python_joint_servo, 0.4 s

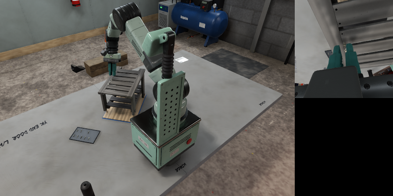R joints -6 43 -15 88 25 67 31, 497 -17 1000, -21 25 -95, -78 -62 1, 12. Camera -491 473 1644, 63 -48 -61, -62 -79 -2
arm.servo_j([-0.099, 0.744, -0.269, 1.533, 0.441, 1.177, 0.544])
arm.gripper.move(0.012)

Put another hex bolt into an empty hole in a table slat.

arm.servo_j([-0.313, 0.631, -0.288, 1.677, 0.400, 1.022, 0.736])
